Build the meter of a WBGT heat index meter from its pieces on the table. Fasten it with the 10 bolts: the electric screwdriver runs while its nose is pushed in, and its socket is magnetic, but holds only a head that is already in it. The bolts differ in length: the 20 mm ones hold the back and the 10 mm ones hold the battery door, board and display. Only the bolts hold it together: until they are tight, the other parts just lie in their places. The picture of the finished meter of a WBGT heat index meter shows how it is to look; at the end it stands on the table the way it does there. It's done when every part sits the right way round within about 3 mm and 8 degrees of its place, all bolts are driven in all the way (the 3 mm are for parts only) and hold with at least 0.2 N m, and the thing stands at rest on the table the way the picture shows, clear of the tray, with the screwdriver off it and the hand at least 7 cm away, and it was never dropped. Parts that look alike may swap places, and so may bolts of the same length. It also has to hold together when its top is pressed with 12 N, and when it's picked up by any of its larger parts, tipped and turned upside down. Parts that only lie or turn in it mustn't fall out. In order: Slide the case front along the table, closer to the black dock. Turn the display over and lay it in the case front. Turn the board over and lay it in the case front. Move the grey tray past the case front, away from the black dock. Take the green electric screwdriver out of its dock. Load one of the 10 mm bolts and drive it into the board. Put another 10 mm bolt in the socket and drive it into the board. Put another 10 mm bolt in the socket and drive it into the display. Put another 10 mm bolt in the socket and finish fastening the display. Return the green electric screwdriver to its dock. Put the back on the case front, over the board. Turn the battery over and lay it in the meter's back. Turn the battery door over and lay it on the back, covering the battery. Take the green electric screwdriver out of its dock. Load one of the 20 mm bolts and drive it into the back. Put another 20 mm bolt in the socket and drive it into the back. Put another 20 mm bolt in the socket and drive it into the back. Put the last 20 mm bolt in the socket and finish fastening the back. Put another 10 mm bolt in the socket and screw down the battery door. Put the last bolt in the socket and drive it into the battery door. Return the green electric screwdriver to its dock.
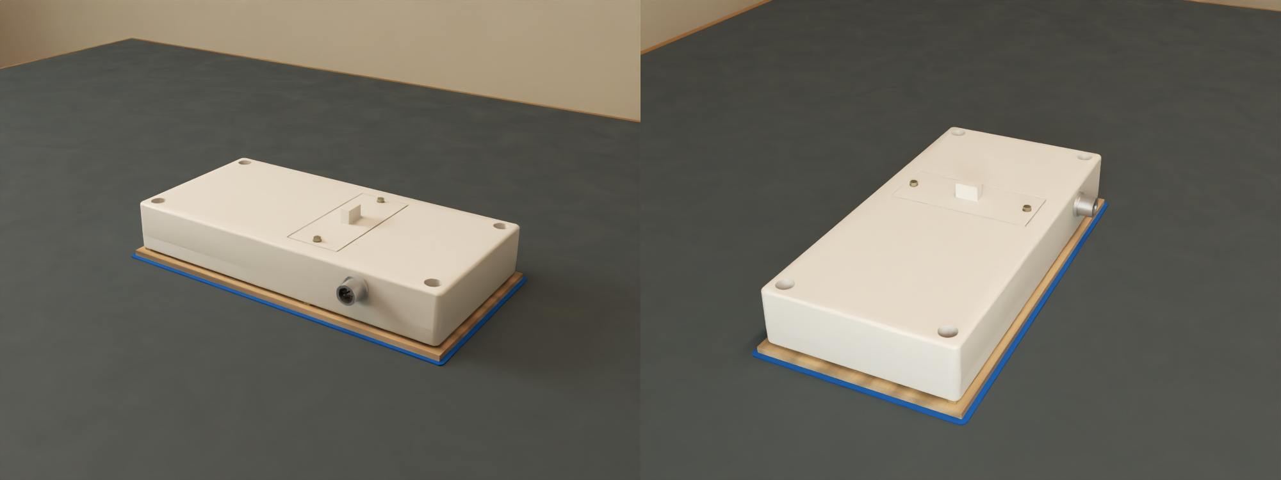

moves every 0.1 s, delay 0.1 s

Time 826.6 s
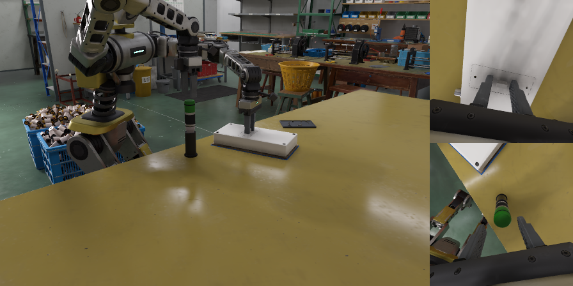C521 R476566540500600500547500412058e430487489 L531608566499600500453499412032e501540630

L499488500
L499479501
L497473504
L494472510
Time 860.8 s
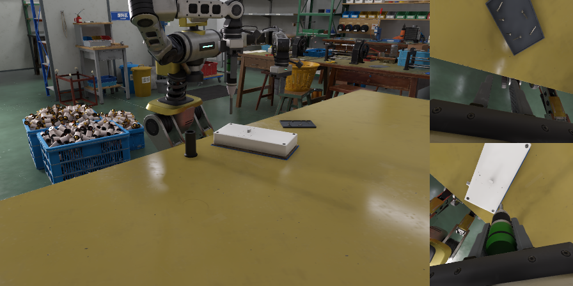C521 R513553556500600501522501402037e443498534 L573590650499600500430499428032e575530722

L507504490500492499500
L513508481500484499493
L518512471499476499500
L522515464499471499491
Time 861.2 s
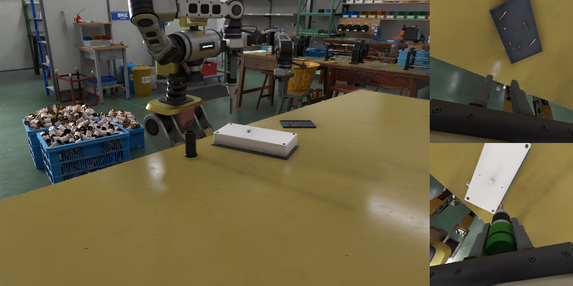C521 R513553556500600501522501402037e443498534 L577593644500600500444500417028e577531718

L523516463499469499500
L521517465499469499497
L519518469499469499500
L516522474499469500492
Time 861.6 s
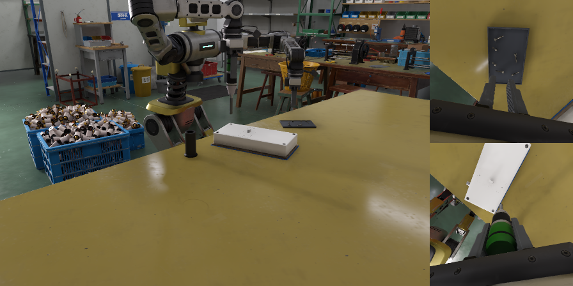C521 R513553556500600501522500402037e443498534 L587600629501600499487499401021e581534702

L512527480499471501500e501511478
Re499498501 L509528487499476500497
L505521494499483500500e499510491
L501513498499490500500
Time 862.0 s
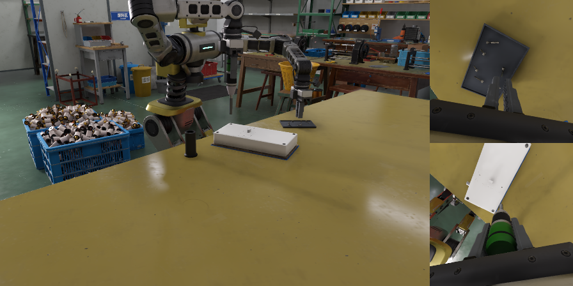C521 R513553556501600501522501402037e443499535 L592611621501600499526499403009e582539691

L500509501500496500500
L500502500500499500500
L500499500
hold
hold
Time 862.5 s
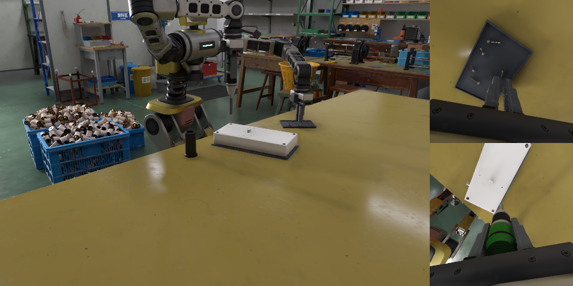C521 R513553556500600501522501402037e443497534 L592614621500600499532498405009e581541691

hold
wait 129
L500504500500503500500
L500509501501506499500
L500510501501506499500
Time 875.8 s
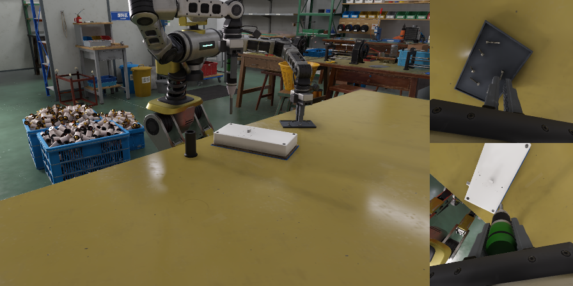C521 R513553556500600501522501402037e443497534 L592615621501600499529499404009e581541691

L500508500500504500500
L500506500
L500505501
L500504500
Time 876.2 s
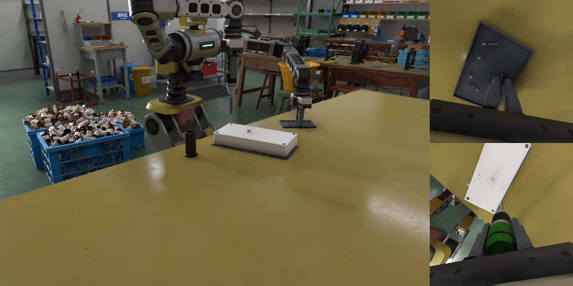C521 R513553556500600501522501402037e443497534 L592618621501600499525499403009e581543690

L500504500
L500504500
L500504500
L500503500
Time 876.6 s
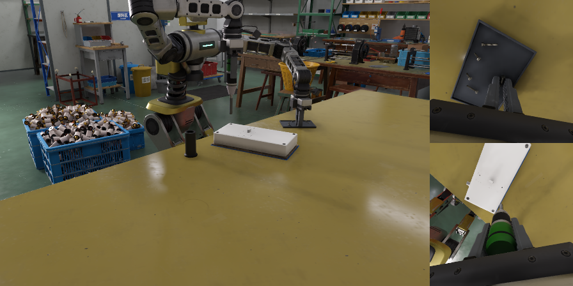C521 R513553556500600501522501402037e443497534 L592620621501600499525499403009e581544690

hold
R500499500 L500503500500500500490
hold
hold
hold
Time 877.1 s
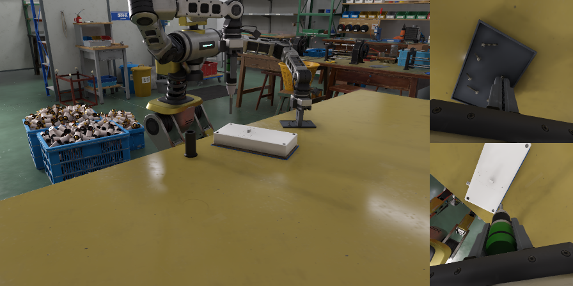C521 R513553556500600501522501402037e443497534 L592620621501600499525499403002e581544690

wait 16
R502499501 L500501500
R507499506500499500500 L500492500
R514499513500497500500 L500483500500501500500
R523500522500496500500 L499479500498509504500
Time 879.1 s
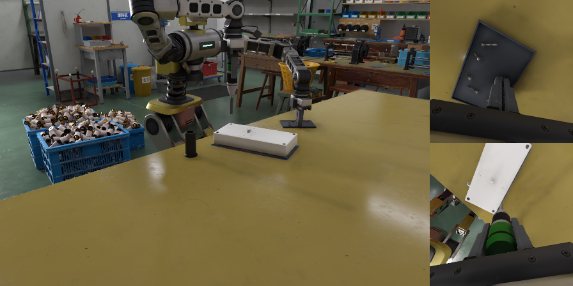C521 R514553557500600501522501403037e445496535 L592619621501600499525499403002e581543690

R530501528500495500500 L497481499495518509500
R534501532500494500500 L497482498491523511500
R535501532500494499500e541490519 L496483498489525512500
R535501532500494499500 L492484497488526512500
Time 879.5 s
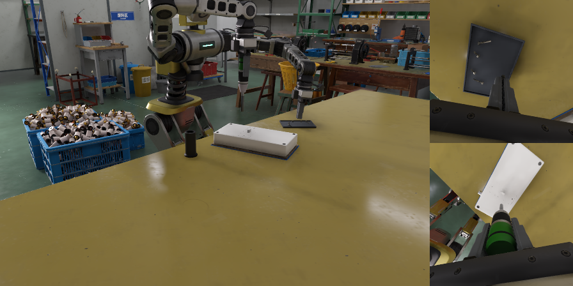C521 R526554568500600501530501404037e460492539 L591610621490599493502493400002e581541693

R535500532500494500500 L488486496486526511500
R534500532500494500500 L487489496484526509500
R533500532499494499500 L486493496482525508500
R530500529499494499500 L485495496481524507500
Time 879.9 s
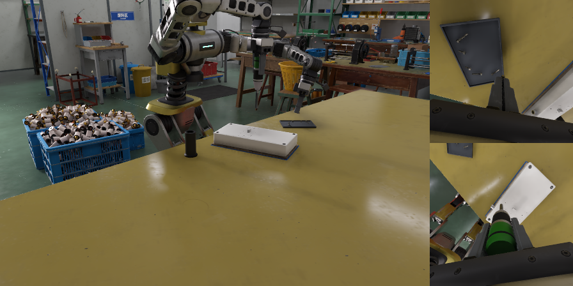C521 R541555582500600500538501408037e478490548 L587604619469593481467470410002e581544697

R526501525500495500500 L485495495479523506500
R519501518501496500500e519501517 L483496494477522505500
R512500511 L482496495476521504500
R506498505500499499500 L481496494475519503500
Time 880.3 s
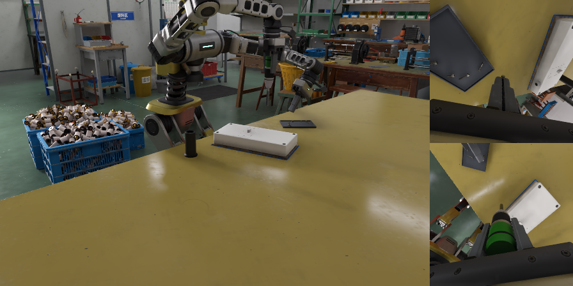C521 R552555594500600500545500411037e490491557 L580602617451581467444442440002e579550701

L480497493474518502500
R500499500 L480498492473516500500
L481497491472514499500e494515508
L482497490472512498500
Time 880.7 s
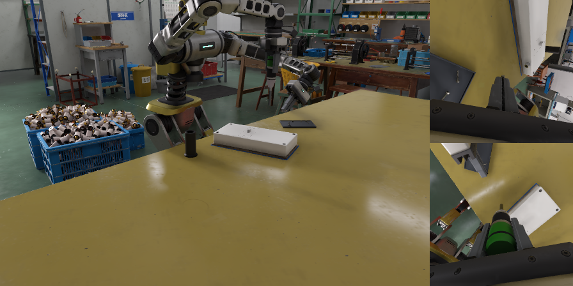C521 R554555595500600500546500411037e491491559 L571600614439564454435426484002e577557705

L482497489471511496500
L483498488470509494500
L484498486469506493500
L486497486470504492500
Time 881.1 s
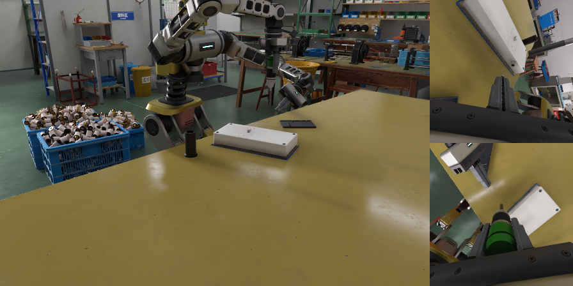C521 R554555595500600500546500411037e491491559 L564599609433544440431432527002e573565708

L487497485470502490500
L488497484470500489500
L488498484471498488500
L490498484474496487500
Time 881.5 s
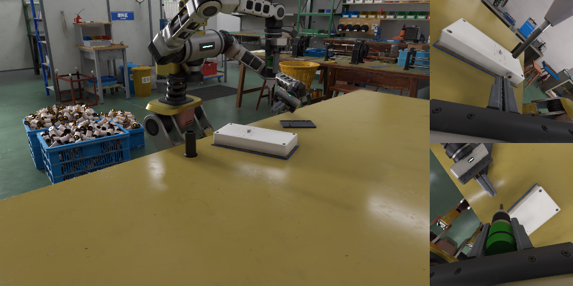C521 R554555595500600500546500411037e491491559 L558598602436523427425462554002e567576709

L491498485478495487500
L494499488484496490500
L496500492490497494500
L498500496495498497500
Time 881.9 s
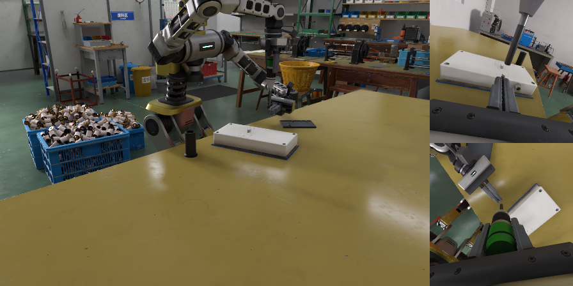C521 R554555595500600500546500411037e491491559 L554597596443509418418495556002e560585708

hold
hold
hold
hold
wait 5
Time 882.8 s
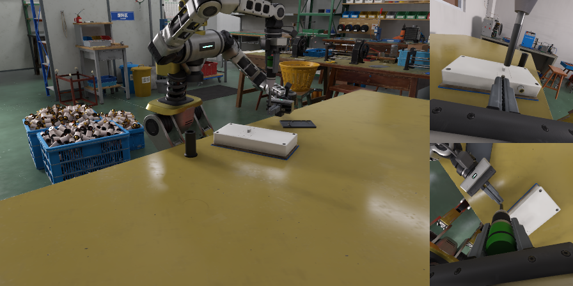C521 R554555595500600500546500411037e491491559 L554597595445507417417499555002e559586708

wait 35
R502503501
R503507501
R503507501
R501504501
R500502500
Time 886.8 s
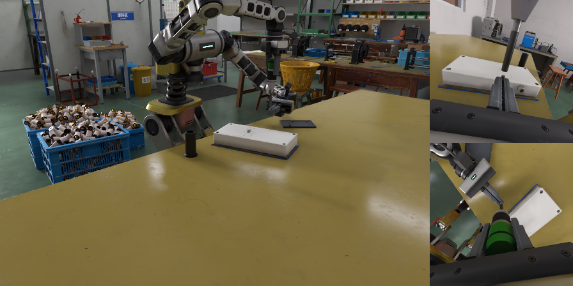C521 R555558595500600500546500411037e493492559 L554597595445507417417499555002e559586708

R500502500
R500501500
hold
hold
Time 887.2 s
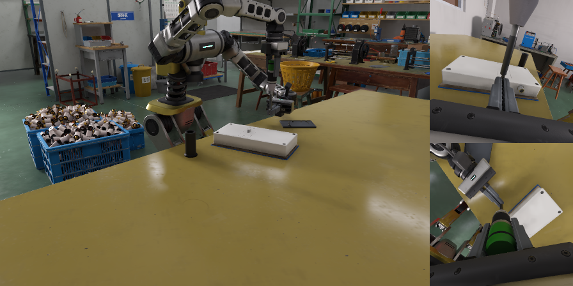C521 R555559595500600500546500411037e493492559 L554597595445507417417499555002e559586708

R500499500
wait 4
R500500500
R500501500
R500503500
R500504500
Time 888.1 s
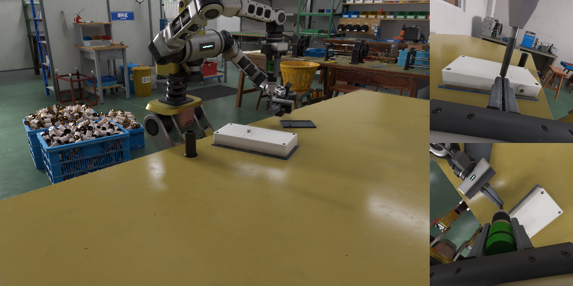C521 R555560595500600500546500411037e493493559 L554597595445507417417499555002e559586708

R500505501
R500506501 L500497500
R499505501
R499504500
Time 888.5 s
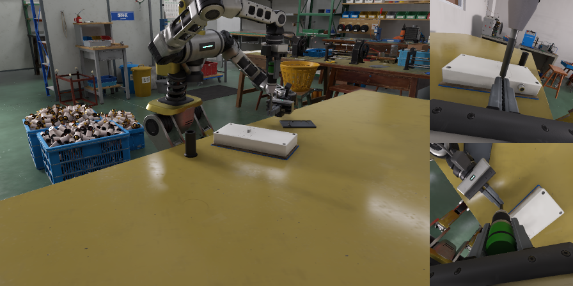C521 R555561596500600500546500411037e494493559 L554598595445508417417499555002e559586708

hold
hold
R500501500
R500498500
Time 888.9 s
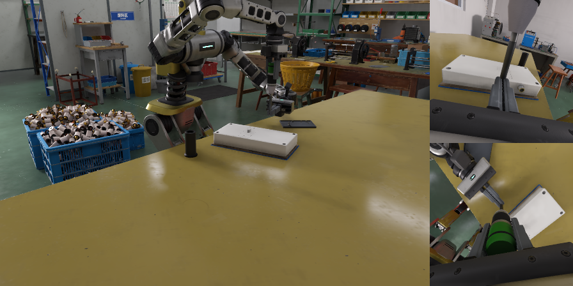C521 R555561596500600501546500411037e494493559 L554598595445507417417499555001e559586708

R500497500
hold
hold
hold
hold
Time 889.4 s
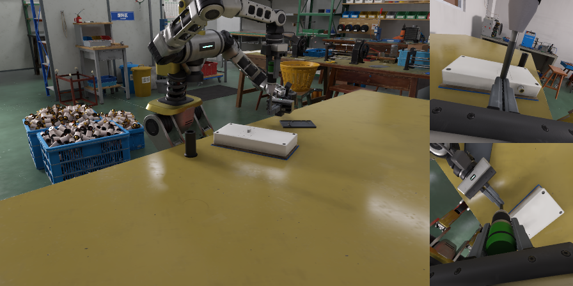C521 R555561596500600500546500411037e494493559 L554597595445507417417499555001e559586708

hold
hold
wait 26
L500500500500500500517
hold
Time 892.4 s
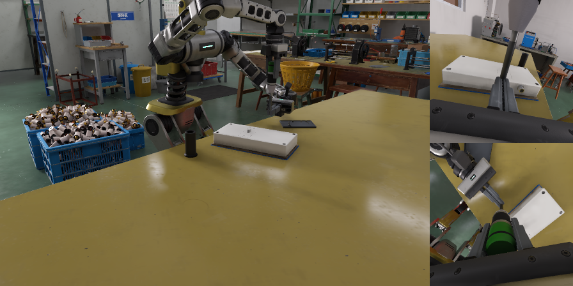C521 R555561596500600500546500411037e494493559 L554597595445507417417499555001e559586708

hold
hold
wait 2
R500497500 L500500502
R500491500 L505500508
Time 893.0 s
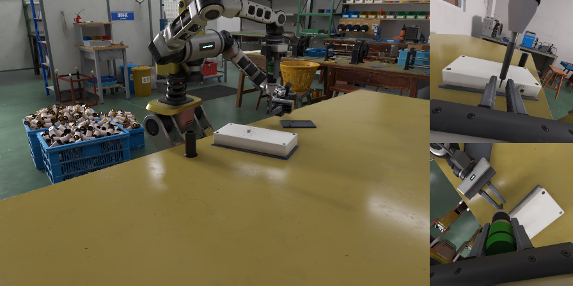C521 R555561596500600500546500411037e494493559 L554597595445507417417499555018e559586708

R499484500 L511499515500501499500
R498480499 L515500519499504493500
R493481496 L516500519498508486503
R480489489 L513501516497512480500
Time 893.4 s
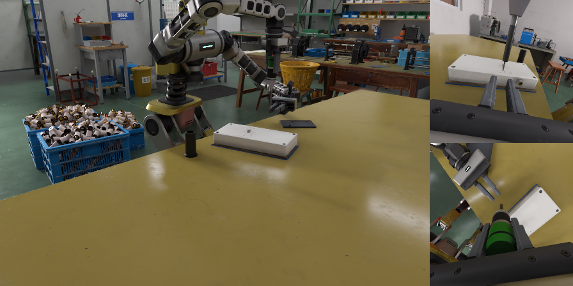C521 R554554595501600500546500411037e492491559 L559597601442510419419506558018e560584711

R466497482 L510502512497515476496
R459502478e463494475 L509503510497516474500
R456503477 L511503510497517474500
R455503476 L512503510497517475500
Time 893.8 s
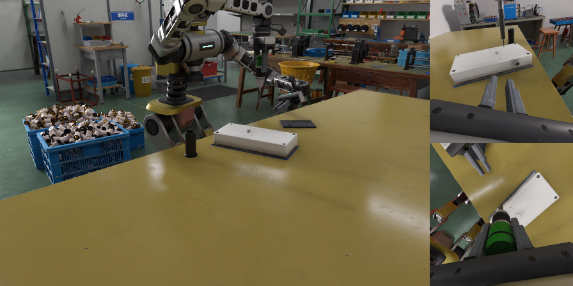C521 R540554587501600500546500411037e480489551 L564598607433530432441535573017e565578708

R455503475 L512503509497517476500
R455503476 L511503509497517476500
R455503477e453510483 L512504510498518476503
R455503476 L512505510499518476500
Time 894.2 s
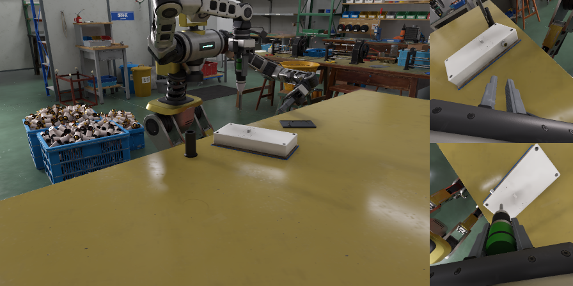C521 R520555577501600500546500411037e461491540 L569600611432552448479553582018e570572703

R457504476 L512505509499518476494
R465509481 L511507508499519477500
R474513487 L511507507500519477493
R485514491 L511508507501519477500
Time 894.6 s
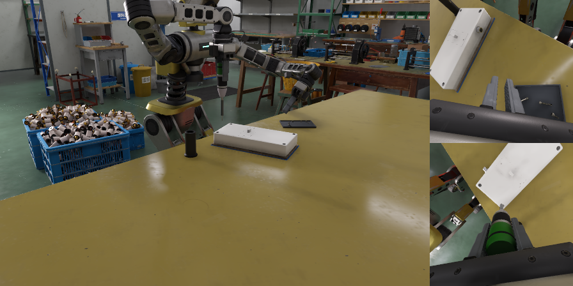C521 R503559568501600500546500411037e441500533 L574602615443574466522554581013e574567700

R493513495 L510509507502520477500
R498508499 L510511506502520478500
L509511506503520478500
L508511506504519478500
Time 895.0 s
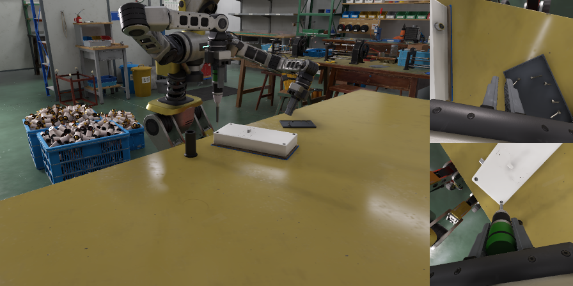C521 R501564566501600500546500411037e436505531 L579607618464591482561538570013e576562697

L508512505505519478497
L507512503506518480500
L505511502506515483500
L503508502504511487500
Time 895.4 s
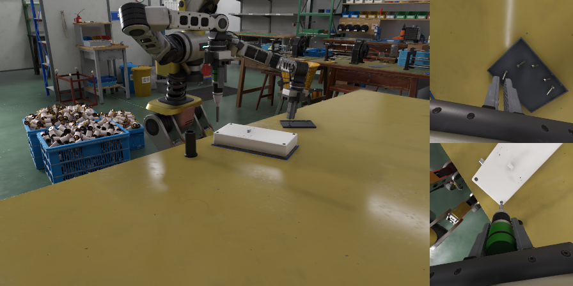C521 R501564566501600500546500411037e437504532 L582612620491600497586509550010e577560694

L502506502503507492500
L501503501502504496500
hold
hold
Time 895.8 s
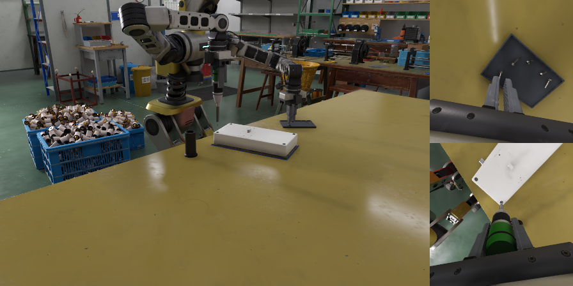C521 R501564566501600500546500411037e437504532 L583614620502600501591498542010e577559692

hold
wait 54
R500503500
R499509500e501499500
R499512500
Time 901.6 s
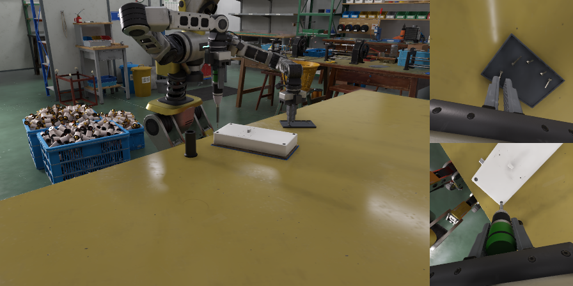C521 R501565566501600500546500411037e437505531 L583614620502600501591498542010e577559692

R500512500
R500510500
R500507500
R500504500
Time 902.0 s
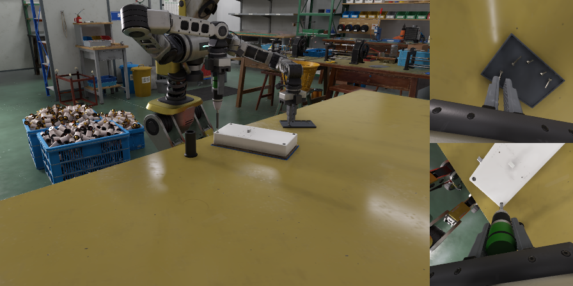C521 R500570566501600500546500411037e437505531 L583614620502600501591498542010e577559692

R500502500
R500502500
R500502500
Re500505499
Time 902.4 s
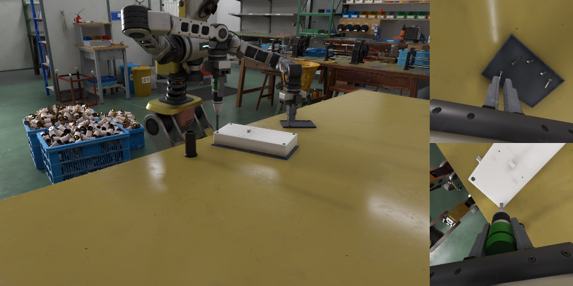C521 R500572566501600500546500411037e438506530 L583614620502600501591498542010e577559692

hold
hold
hold
R500499500
hold
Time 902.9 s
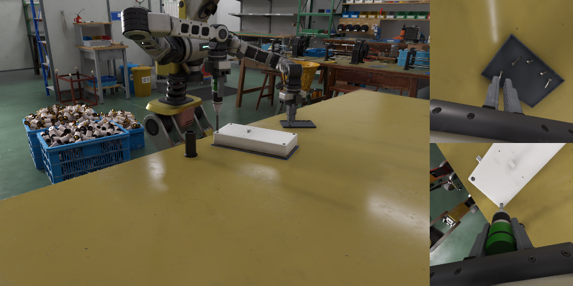C521 R501572566501600500546500411037e438507530 L583614620502600501591498542010e577560692

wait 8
R500500500
R500501500
R499501500
R499501500
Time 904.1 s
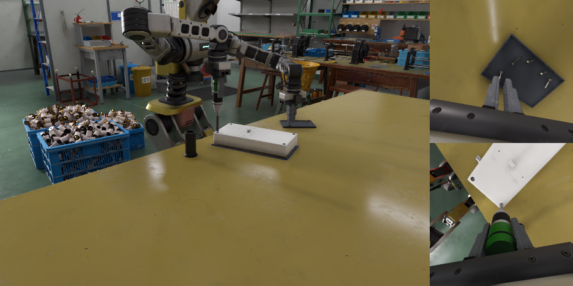C521 R501573566501600500546500411037e438508530 L583614620502600501591498542010e577560692

R500501500
R500501500
R500501500
hold
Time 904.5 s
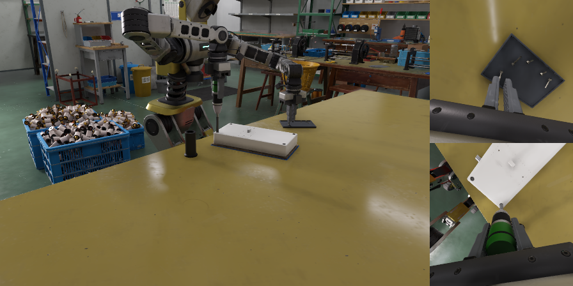C521 R500574566501600500546500411037e438508530 L583614620502600501591498542010e577560692

hold
hold
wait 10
R501500501
R501501501
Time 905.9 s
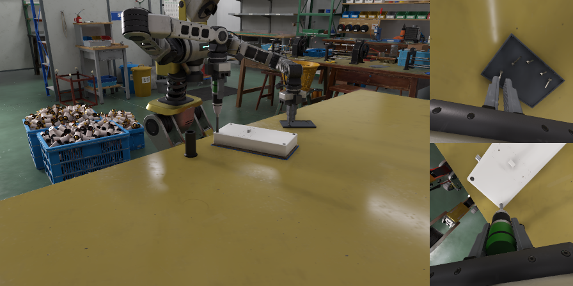C521 R500574566501600500546500411037e438508530 L583614620502600501591498542010e577560692

R500502501
R500502500
R500501500
R499502500
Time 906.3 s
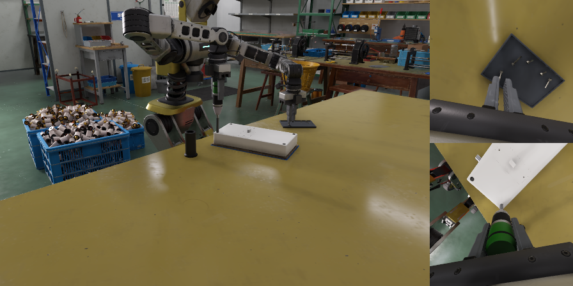C521 R501575566501600500546500411037e438508530 L583614620502600501591498542010e577560692

R499503500
R499503499
R500503499
hold
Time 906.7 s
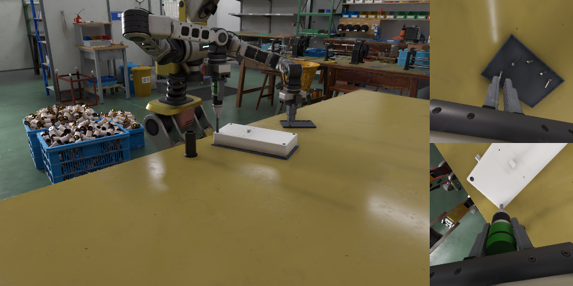C521 R500575566501600500546500411037e438509530 L583614620502600501591498542010e577560692

hold
R501499500
R501499501
R500499501
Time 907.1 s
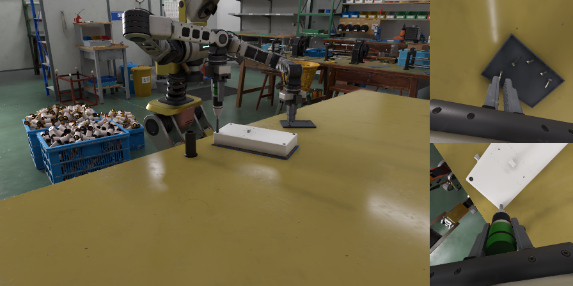C521 R501576566501600500546500411037e439509529 L583614620502600501591498542010e577560692

hold
hold
R500500500
hold
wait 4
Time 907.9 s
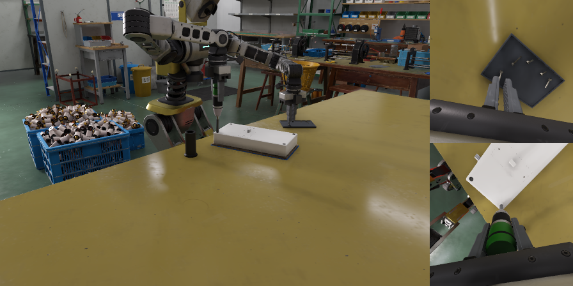C521 R501576566501600500546500411037e439509529 L583614620502600501591498542010e577560692

hold
hold
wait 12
R500501500
R500503500
